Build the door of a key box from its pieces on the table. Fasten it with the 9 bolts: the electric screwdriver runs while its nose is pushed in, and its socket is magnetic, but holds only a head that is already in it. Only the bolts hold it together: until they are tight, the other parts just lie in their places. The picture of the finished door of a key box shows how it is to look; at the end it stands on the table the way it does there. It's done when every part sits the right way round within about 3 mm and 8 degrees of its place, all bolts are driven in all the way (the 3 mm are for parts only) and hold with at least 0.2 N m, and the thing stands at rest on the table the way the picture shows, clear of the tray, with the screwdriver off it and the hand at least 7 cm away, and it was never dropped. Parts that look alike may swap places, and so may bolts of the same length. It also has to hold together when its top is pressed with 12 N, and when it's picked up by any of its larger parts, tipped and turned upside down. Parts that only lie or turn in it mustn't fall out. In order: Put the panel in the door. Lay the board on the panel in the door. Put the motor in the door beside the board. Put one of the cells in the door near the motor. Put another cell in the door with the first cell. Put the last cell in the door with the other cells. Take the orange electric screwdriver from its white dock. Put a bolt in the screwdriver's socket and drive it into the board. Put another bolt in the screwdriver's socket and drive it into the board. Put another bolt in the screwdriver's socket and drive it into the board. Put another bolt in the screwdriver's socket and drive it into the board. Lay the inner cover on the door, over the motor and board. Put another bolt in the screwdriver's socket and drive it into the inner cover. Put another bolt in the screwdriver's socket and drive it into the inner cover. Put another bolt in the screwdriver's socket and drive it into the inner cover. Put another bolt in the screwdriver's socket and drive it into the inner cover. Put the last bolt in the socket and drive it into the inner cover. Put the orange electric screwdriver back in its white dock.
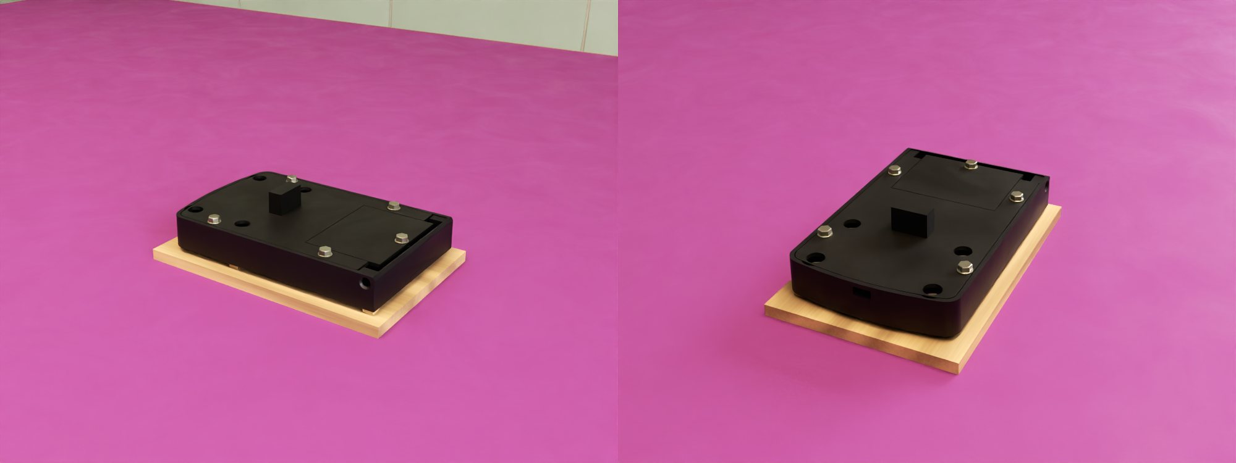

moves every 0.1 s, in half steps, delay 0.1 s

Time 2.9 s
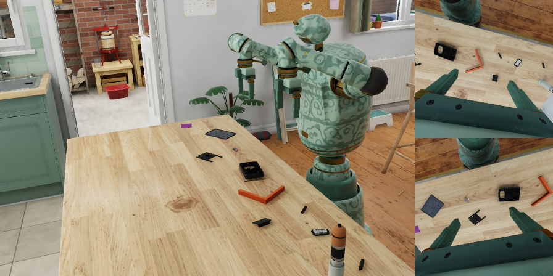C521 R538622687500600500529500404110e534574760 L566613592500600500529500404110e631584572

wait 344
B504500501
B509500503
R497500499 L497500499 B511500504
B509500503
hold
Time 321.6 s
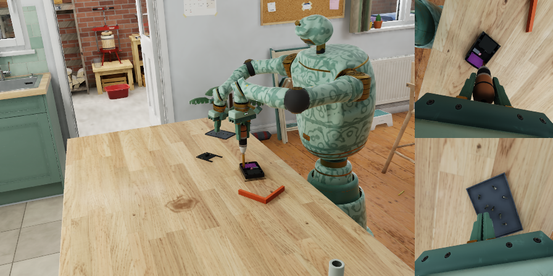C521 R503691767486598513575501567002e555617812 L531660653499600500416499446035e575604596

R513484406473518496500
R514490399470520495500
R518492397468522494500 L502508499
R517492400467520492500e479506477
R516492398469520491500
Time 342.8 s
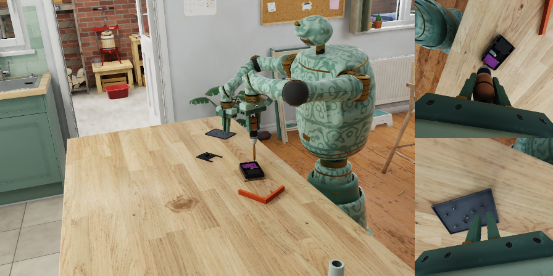C521 R516692765494600494573501432013e565614820 L543655663500600500416500446035e575597598

hold
hold
hold
hold
hold
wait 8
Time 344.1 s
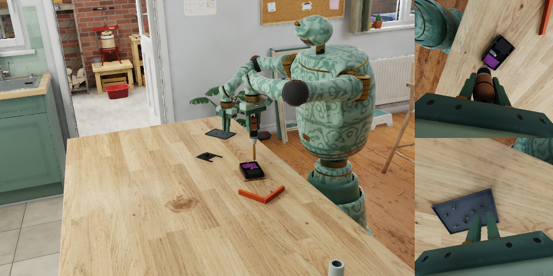C521 R516692765494600494573501432013e565614820 L543655663500600500416500446035e575597598

hold
hold
hold
hold
hold
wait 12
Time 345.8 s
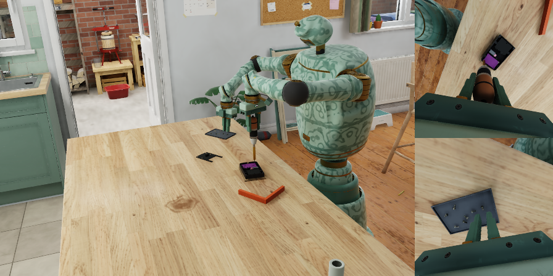C521 R516692765494600494573501432013e565614820 L543655663500600500416500446035e575597598

hold
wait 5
R500502500 L503500501
R503512501500498500500 L501506502501500502500
R504520503500498500497 L501510502
R504520503498498501506 L503506501
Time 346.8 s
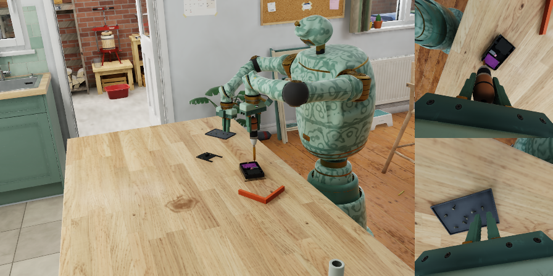C521 R516694766494600494574501432013e565615820 L543656663500600501416500446035e575598598

R503518501 L503504501
R500512500 L503502501
R499506498 L503502501
R500504500
R500504500 L501502502
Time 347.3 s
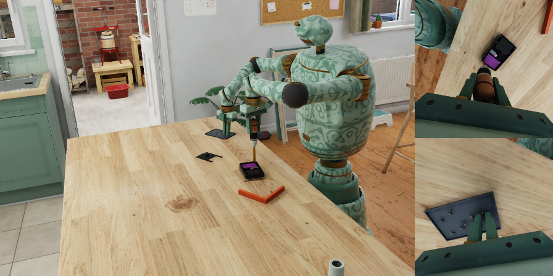C521 R516698766494600493574500433009e564616819 L543657663499600501416500446035e574599598

L501502502502500499500
hold
hold
hold
hold
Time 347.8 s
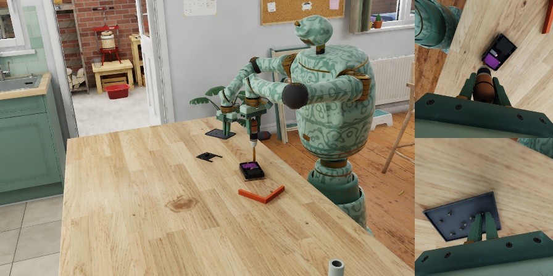C521 R516699766494600493574500433009e564616819 L543658664499600501416500446035e574600598

hold
hold
hold
hold
hold
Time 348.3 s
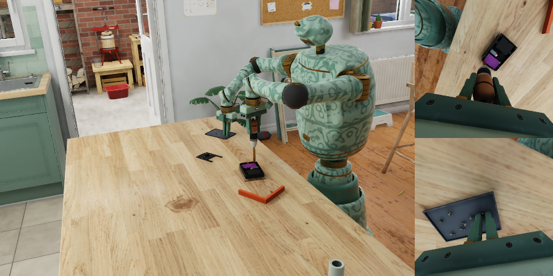C521 R516699766494600493574500433009e564616819 L543658664499600501416500446035e574600598

hold
hold
hold
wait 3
R503498501500500500491 L502500499
L502504499
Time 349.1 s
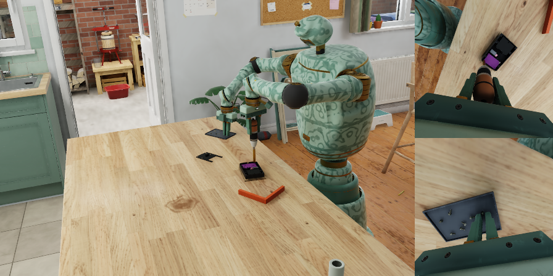C521 R516699766494600493574500433009e564616819 L543658664499600501416500446035e574600598

L502508499
L502508499
R500500500 L503510501
L503510501
hold
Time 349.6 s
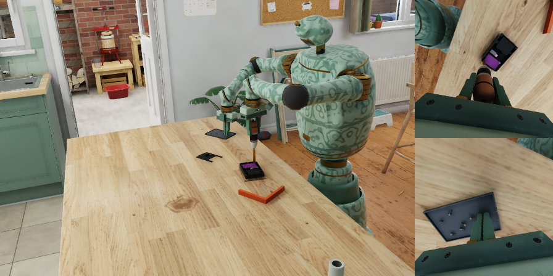C521 R516699766494600493574500433002e564616819 L543660663499600501416500446035e574601598

hold
R500494500 L500506500
R502484499
R503466496501498502500
R501448493499492503500 L503506501
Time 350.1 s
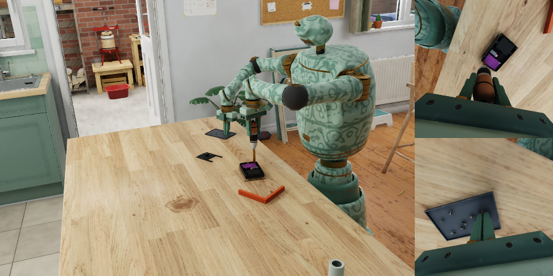C521 R516697766493600493574500433002e564615819 L543660663499600501416500446035e574601598

R499448476496476506500
R498466452496454513500
R498484438495440521500 L502508499
R501492435494438523500e487502493
R502494434495436525500
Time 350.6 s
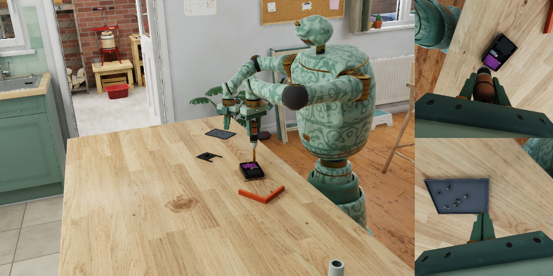C521 R516687757486598487591507459002e565614820 L543660663499600501416500446035e574601598

R502494436497438526500
R502494436498438528500
R502494436500440531500
R502496436503440532500
R502496436504442534500
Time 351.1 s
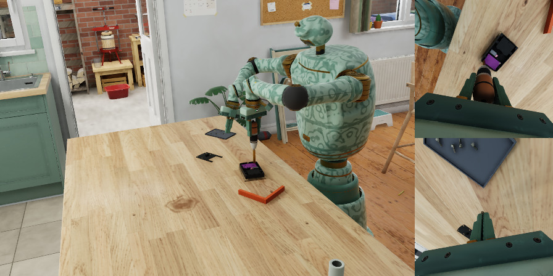C521 R516686739473593473593532517002e560616817 L543660663499600501416500446035e574601598

R499494436505444536500
R501494435507444537500
R501494435510444538500
R501492435509446540500 L500506500
R502492434509448540500
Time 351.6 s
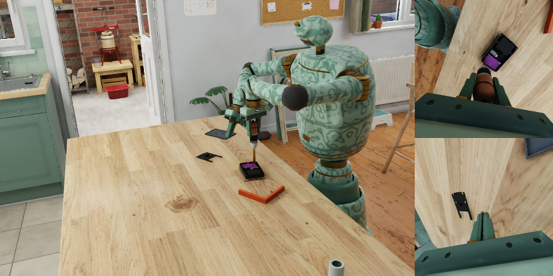C521 R516685721462584461555555563002e554622810 L543660663499600501416500446035e574601597

R503494436512450541500
R502494436514452545500e473518464 L502506499
R502494438514452546500
R504492437517454547500 L503508501
R503494436517456547500
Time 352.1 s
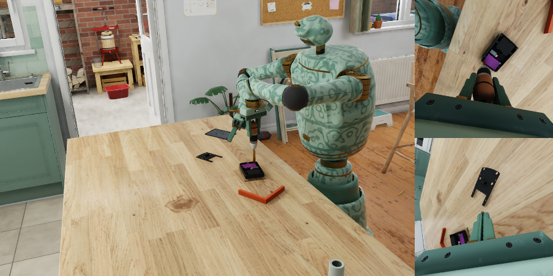C521 R517683703451571449494555583002e547628801 L543660663499600501416500446035e574601597

R502492434518458549500
R503492436520460548500
R502492438521462550500 L501508502
R502492441521466550500
R502494450516472541500
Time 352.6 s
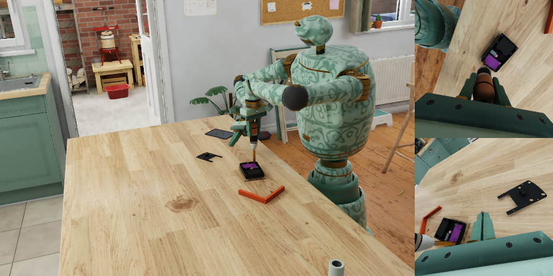C521 R518681685444556440441523577002e540634787 L543661663499600501416500446035e574602598

R502496468512482528500
R503496483506490517500
R503498492504496507500
R501500497501498502500
hold
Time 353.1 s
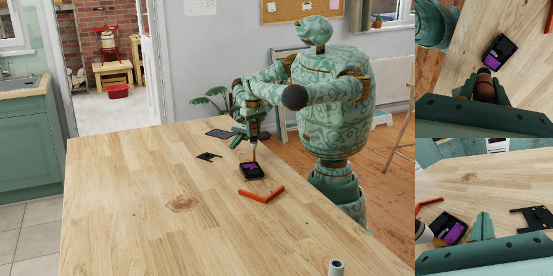C521 R518680676440548436426499568002e537636780 L543661663499600501416500446035e574602598

hold
hold
hold
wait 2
L500506500
L496502497504500496500
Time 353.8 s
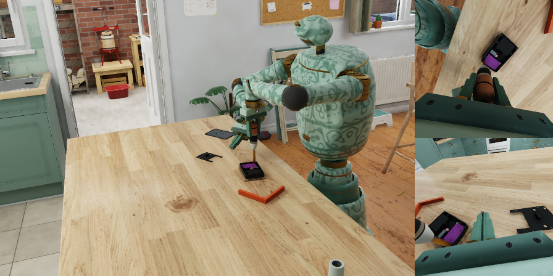C521 R518680676441548435426500567002e537636780 L543661663499600501416500446035e574602598

L491500496507500492500
L487498493510500488500
L487498491511500486500
L484500490511500486500
L484502490512500483500
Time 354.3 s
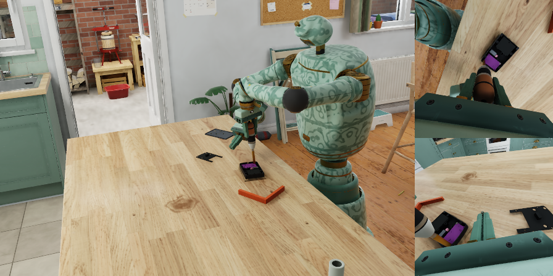C521 R518680676441548435426500567002e537636780 L539660661509599507416512447035e575603597

L484502490512500483500
L484504490512500483500
L482506491512498483500
L484506490512498485500
L487506491512498487500
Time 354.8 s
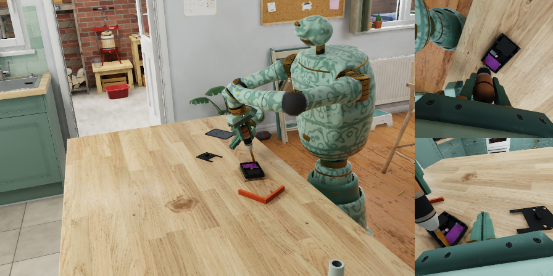C521 R518680676441548436426500568002e537636780 L534661658526595517420531449035e573607599

L488504495509500491500
L495500498504500496500
L500496500
L504490503500498504500
L508482507497498508500
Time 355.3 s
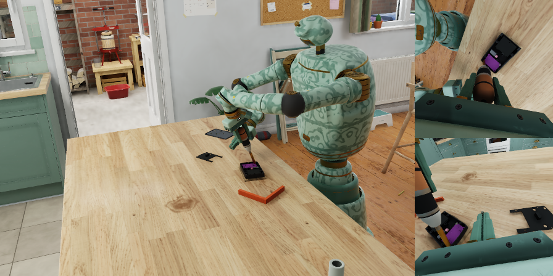C521 R518680676441548435426500567002e537636780 L532662656531593521422537450035e572609601

L515468512493500513500
L522454518489500519500
L511438517488500522500
L491424518493500517500
L465424515500500509500
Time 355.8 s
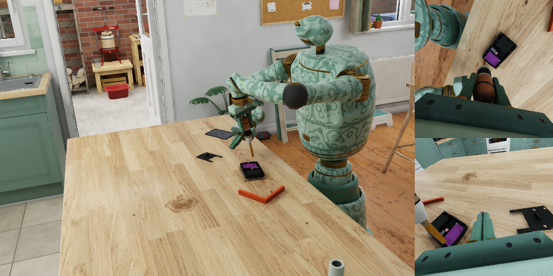C521 R518680676441548435426500567002e537636780 L535650660515598513417520447035e574600598

L444432513505500502500
L432446516506500499500
L429462527504500500500
L437486534
L447508533501498502500
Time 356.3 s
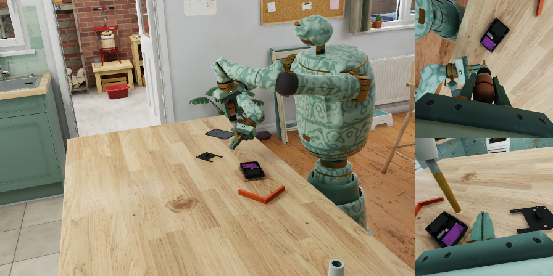C521 R518680676441548436426500568002e537636780 L518636666514598517417521448035e569592612

L467514523
L482508513501500502500
L493502508
L498500505
hold
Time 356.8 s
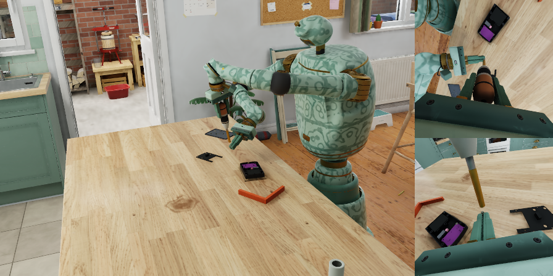C521 R518680676441548435426500567002e537636780 L511638671514598517417521448035e565594624

L500498500
hold
hold
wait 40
L502498499
L505502497
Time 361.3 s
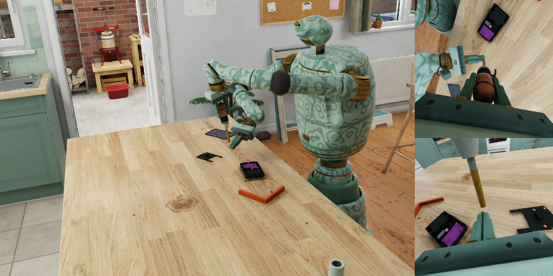C521 R518680676441548435426500567002e537636780 L511638671514598517417521448035e565594624

L507506496
L507504496
L505502497
R500496500 L504502498
hold
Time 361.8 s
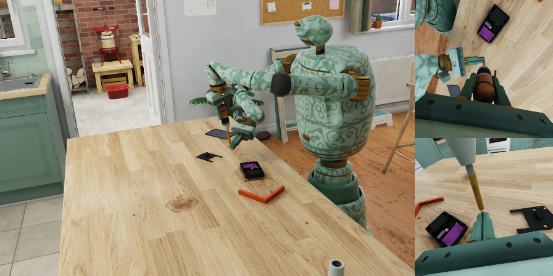C521 R518680676441548435426500567002e537636780 L512640670514598517417521448035e566595622

L502498499
R503500501
hold
L503496501
hold
hold
L502498499
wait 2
